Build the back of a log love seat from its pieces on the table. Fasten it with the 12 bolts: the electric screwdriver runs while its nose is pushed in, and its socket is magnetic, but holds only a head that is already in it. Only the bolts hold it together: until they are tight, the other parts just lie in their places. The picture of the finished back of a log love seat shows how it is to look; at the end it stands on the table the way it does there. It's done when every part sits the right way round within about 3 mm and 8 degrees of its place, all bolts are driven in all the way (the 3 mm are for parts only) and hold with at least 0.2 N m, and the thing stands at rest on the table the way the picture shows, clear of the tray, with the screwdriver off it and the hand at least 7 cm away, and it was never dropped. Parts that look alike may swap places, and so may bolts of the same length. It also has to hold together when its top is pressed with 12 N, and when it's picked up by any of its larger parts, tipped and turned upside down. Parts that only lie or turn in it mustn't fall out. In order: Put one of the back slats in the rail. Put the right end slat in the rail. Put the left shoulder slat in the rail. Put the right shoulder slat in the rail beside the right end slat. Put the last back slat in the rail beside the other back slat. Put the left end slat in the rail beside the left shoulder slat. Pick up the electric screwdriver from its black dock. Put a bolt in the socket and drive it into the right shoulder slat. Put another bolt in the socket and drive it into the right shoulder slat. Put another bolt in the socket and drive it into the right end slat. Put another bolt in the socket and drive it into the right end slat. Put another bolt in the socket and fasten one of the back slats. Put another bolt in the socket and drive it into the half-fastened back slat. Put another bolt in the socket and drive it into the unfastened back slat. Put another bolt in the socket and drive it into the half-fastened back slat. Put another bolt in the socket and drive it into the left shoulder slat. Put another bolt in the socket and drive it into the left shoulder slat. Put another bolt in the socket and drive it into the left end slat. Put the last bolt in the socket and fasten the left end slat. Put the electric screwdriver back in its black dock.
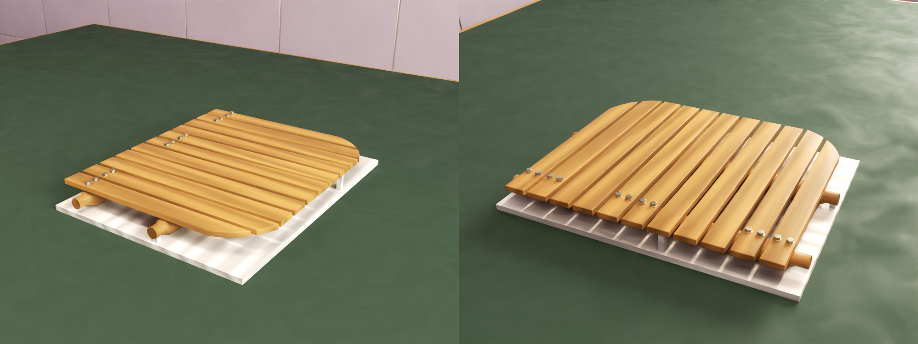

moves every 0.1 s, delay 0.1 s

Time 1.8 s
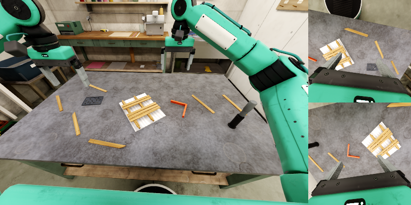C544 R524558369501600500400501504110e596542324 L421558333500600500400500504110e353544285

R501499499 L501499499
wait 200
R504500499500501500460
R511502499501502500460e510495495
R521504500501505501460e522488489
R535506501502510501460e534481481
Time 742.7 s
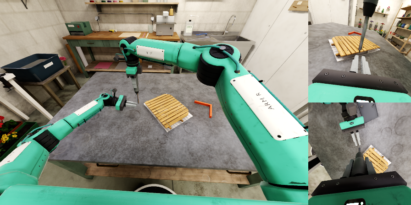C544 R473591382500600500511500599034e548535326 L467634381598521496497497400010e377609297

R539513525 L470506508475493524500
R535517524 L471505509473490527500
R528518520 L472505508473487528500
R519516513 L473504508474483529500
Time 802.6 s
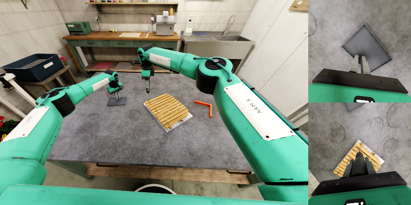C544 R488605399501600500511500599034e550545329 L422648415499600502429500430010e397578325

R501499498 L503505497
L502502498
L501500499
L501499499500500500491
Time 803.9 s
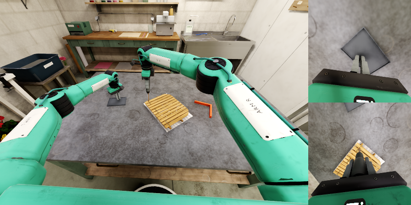C544 R488605399501600500511500599034e550545329 L423648413500600501430500429006e396578324

L500505493
R501498498500500501500 L500504497
L501502498500500500514
L501500498500500500504
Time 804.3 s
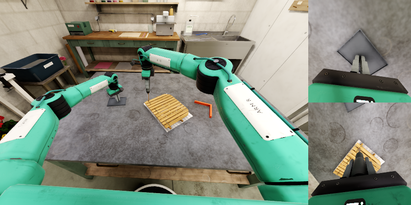C544 R488605399500600500511500599034e550545329 L423650411500600500430500429006e394579323

hold
L500494499
L500490500
L496489504502500502500
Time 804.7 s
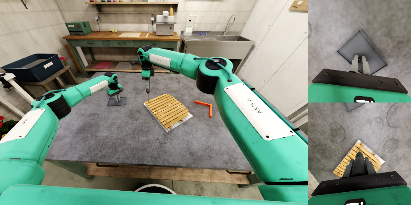C544 R488605399500600500511500599034e550545329 L423650411500600500430500429010e393579323

L491491508503500503500
L490493508503500503500
L493496506
L497497503
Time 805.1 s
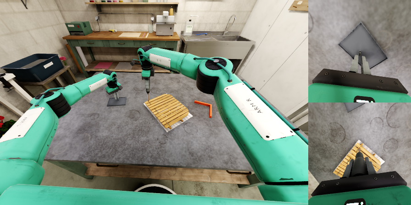C544 R488605399500600500511500599034e550545329 L419647414497600504430500429010e394577323

hold
hold
hold
hold
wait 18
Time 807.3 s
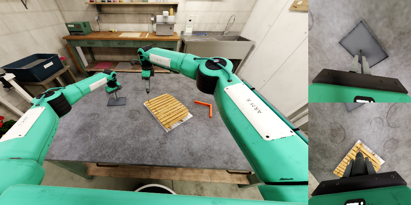C544 R488605399500600500511500599034e550545329 L418647415496600504430500429010e394577324

hold
hold
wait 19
L501499498
L502501497
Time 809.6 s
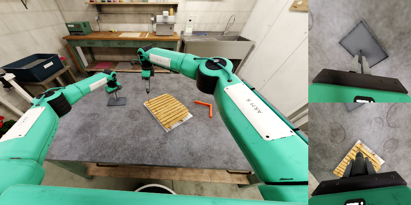C544 R488605399500600500511500599034e550545329 L418647415496600504430500429010e394577324

R502499498 L503504495
R502500498 L504507494500499500500
R501501498 L502509496
L501507498
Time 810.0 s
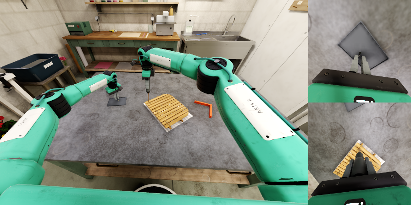C544 R488606399500600500511500599034e551545329 L419649413496600504430500428010e394578323

R501500498 L501504499
R501500498 L501501499
hold
hold
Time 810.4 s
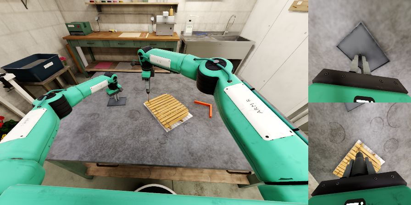C544 R488606400500600501511499599034e550546329 L419651414497600504430500428010e394579323

L501501499500499500490
hold
hold
hold
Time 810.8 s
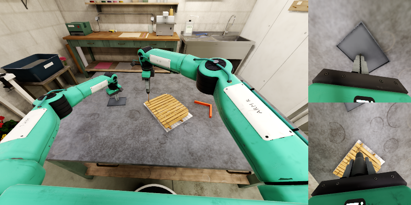C544 R488606400500600501511499599034e550546329 L419651414497600503431500427002e395579324

hold
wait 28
R501501499 L502497498
R501502500 L503491497
R501503500 L511485492500497495500
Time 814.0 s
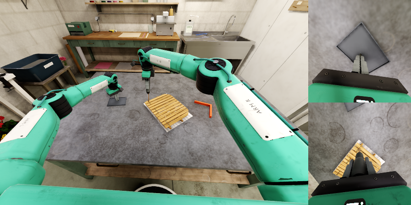C544 R488606400500600500511500599034e550546329 L420650413497600503431500428002e394579323

R501503499 L521484484499494487500
R501503498 L529489478498491481500
L532493477497489477500
L533495478495488474500
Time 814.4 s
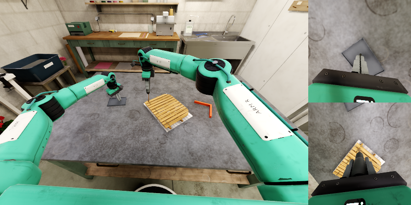C544 R488607400501600500511500599034e550546329 L429645407516599503440512421002e388579320

R501503499 L532495480494488473500
L532495480492488472500
L532495479491488471500
L531495479489489471500e492523485
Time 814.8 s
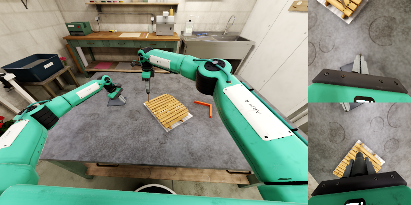C544 R488607400500600500511500599034e550547329 L442643399552585500462523411002e381587313

Re495502499 L530494479488490471500
R501503499 L530493479488491472500
L529493479487492473500
L529492479486493474500
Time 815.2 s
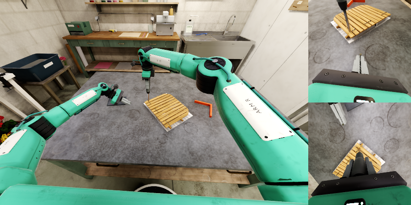C544 R488606400500600500511500599034e550545329 L455640390582558498484519403002e377596306

L530492478486495475500
R502503499 L528493479489496478500
L525494481491498483500
R501503499 L519496485494499489500
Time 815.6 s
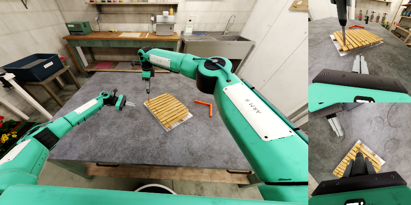C544 R489607400500600500511500599034e550545329 L466637382596527497496504400002e378608299

L514497489496500493500
L508498493
R501503499
hold
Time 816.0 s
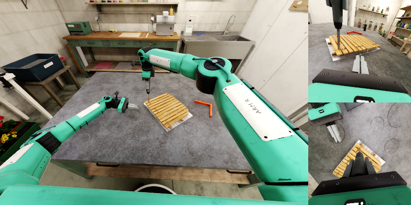C544 R488607400500600500511500599034e550545329 L471636378598518496496500400002e379613297

R501503499
R501503499
hold
R501503499
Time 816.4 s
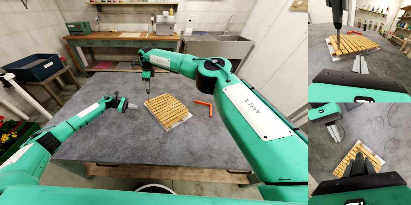C544 R488607400500600500511500599034e550545329 L471636378598519496496500400002e379612297

hold
hold
hold
hold
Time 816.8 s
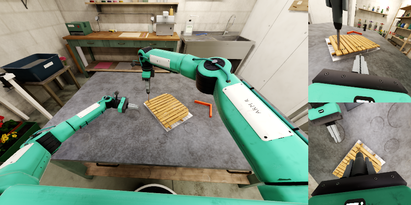C544 R488607400500600500511500599034e550545329 L471636378598519496496500400002e379612297

R500503499
hold
R501503499
hold
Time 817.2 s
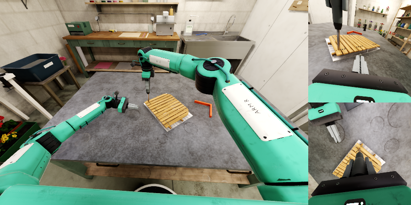C544 R488607400501600500511500599034e549546329 L471636378598519496496500400002e379612297

hold
R501503499
hold
hold
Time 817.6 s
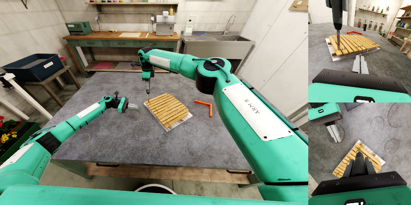C544 R488607400500600500511500599034e549546329 L471636378598519496496500400002e379612297

R501503498
hold
R501503499
hold
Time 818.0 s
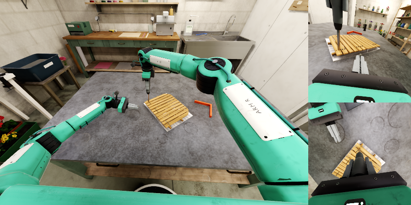C544 R488607400500600500510500599034e550545329 L471636378598519496496500400002e379612297

hold
hold
hold
hold
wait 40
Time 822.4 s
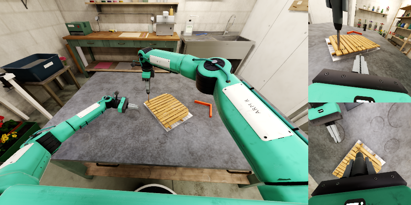C544 R488607400500600500511500599034e550546329 L471636378598519496496500400002e379612297

hold
hold
hold
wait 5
R501501498
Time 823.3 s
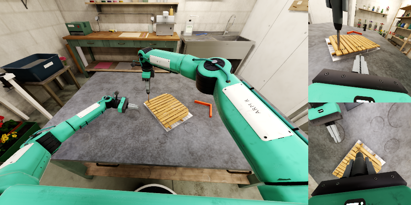C544 R488607400500600500511500599034e550546329 L471636378598519496496500400002e379612297

R501498498
R500497496501500500500
R498499493504500498500
R496500488508500496500
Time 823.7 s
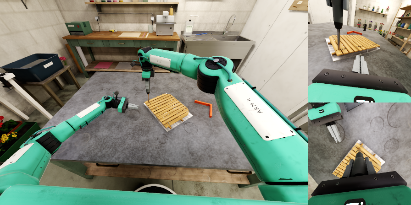C544 R488607399501600502511498599034e551545329 L471636378598519496496500400002e379612296

R495500485510500495500
R494501483512500494500
R493502483512500494500
R493503483512500494500
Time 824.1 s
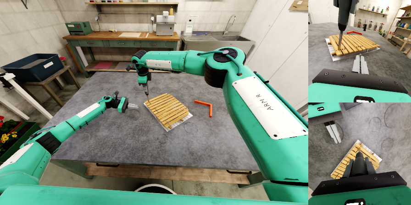C544 R485607393509598519510480597034e554538328 L471636378598519496496500400002e379612296

R493504484511500494500
R494504486509500495500
R496502489507500497500
R498500493504500499500
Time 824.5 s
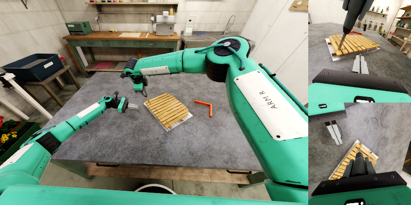C544 R483609387517592535507464593034e553531326 L471636378598519496496500400002e379612297

R500496496
R500487498499500500500
R501476499
R499471498495489497500
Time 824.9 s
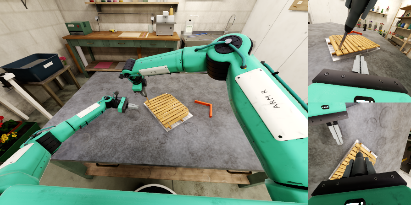C544 R482606386518591536507462592034e552529325 L471636378598519496496500400002e379612296

R498471496489473494500
R496475496485461493500
R495479496483455493500
R492483495483452494500
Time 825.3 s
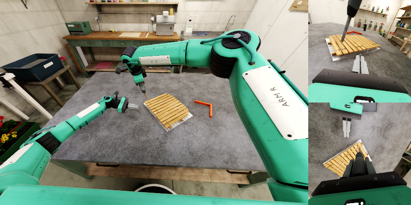C544 R480595385513595527466479591034e554527325 L471636378598519496496500400002e379612296

R490486494484450495500
R489487493486450498500
R487488492487452500500e487511502
R486491493489456501500
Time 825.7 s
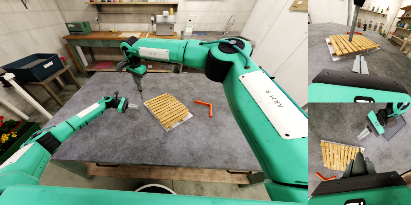C544 R476590383504599511412499548034e553531326 L471636378598519496496500400002e379612296

R486496493492464502500
R491504495495476502500
R497508497498489501500
R501507498
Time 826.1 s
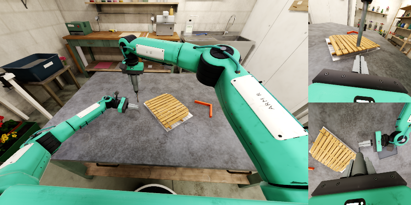C544 R471590381500600501400500505034e548536327 L471637378598519496496500400002e379612296

R501502498
hold
R501498499500500500500
R501498499
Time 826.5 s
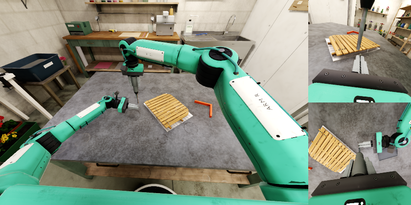C544 R471592381500600501400500504034e548537327 L471636378598519496496500400002e379612296

hold
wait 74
L501498500
L501496502
L501493504
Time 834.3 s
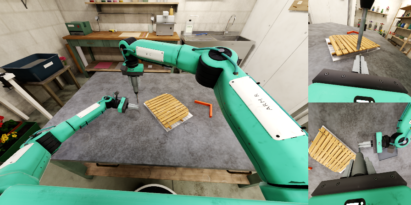C544 R471592381500600500400500504034e547537327 L471636378598519496496500400002e379612297

L501491506
L500491505
L500492502
L500494500
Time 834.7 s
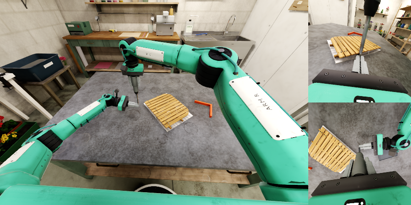C544 R471592381500600500400500504034e547537327 L471634381598519496496500400002e380611298

L501495499
L501496499
L501497500
R501498498500509501500
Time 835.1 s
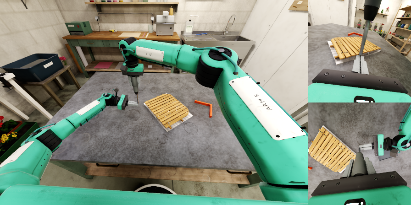C544 R471592381500600500400500504034e547537327 L471632381598519496496500400002e379611298

R501498498500527501500 L500499499
R501498498499543501500 L500498498500499500500
R501497498499551500500 L501498497
R500497497500554500500e494494498 L502499498
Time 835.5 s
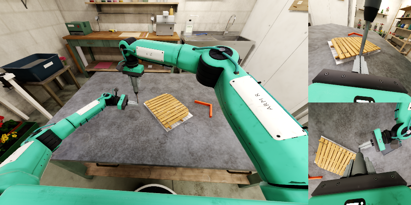C544 R471592381500600500407500538034e548536327 L471632381598519496496500400001e379611298

R500498497500555500500 L502499500
R500498498500554500500 L502499501
R500498498500554501500 L501499501
R500498498500555501500 L500498500
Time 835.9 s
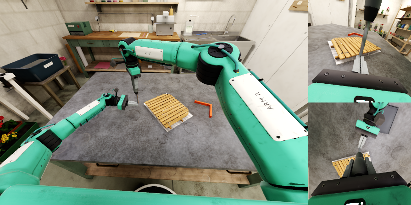C544 R471592381501600501471500596034e546533326 L471632381598518496496500400001e380611298

R500497498499555501500 L500498498
R500497498499537501500
R501498498500499501500 L502498499
R501499499500478501500
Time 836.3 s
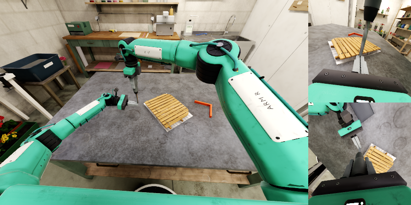C544 R470592381501600500531500595034e545532325 L471632381598518496496500400001e379611298

R501499499500483501500
R500499498500494501500
R500498498e497500500
hold
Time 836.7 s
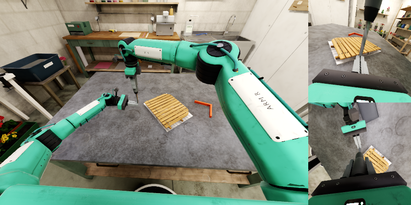C544 R470592381501600500511500599034e545533325 L471632381598519496496499400002e379611298

hold
hold
hold
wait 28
L501499499500500500514
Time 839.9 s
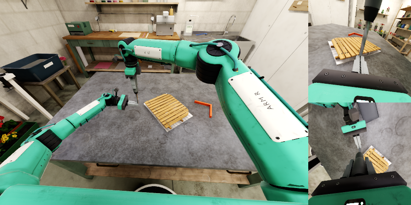C544 R470592381501600500511500599034e545532325 L471632381598519496496500400002e379611298

L501499499500500500508
hold
R502498499
R504496499 L498500499
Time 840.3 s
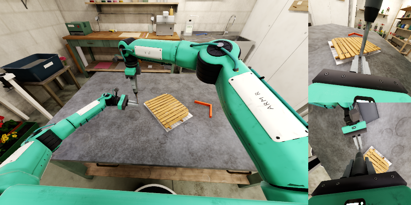C544 R470593381500600500511500599034e546532325 L471632381598518496496499400010e380611298

R507490500 L491501499
R514489506 L482501496503501503500
R523495518 L473499489508502509500
R529505530 L469496482512503515500
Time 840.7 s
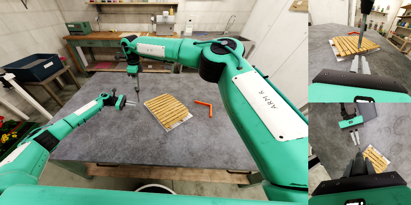C544 R475590385500600500511500599034e548532326 L464633379597524496495504400010e375608296

R531512536 L469494478516505520500
R528516534 L473492476517508523500
R523518528 L475491474518510525500
R516518518 L477490474518511525500
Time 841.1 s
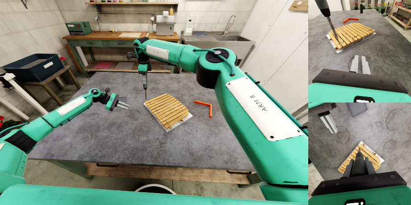C544 R486596398500600500511500599034e548538327 L453631371586551497483522404010e365599290

R508514507 L478490475517513526500e483468494
R504508501 L478490477515515526500
R502503498 L478490477514516527500
R501500498 L477489476512517527500
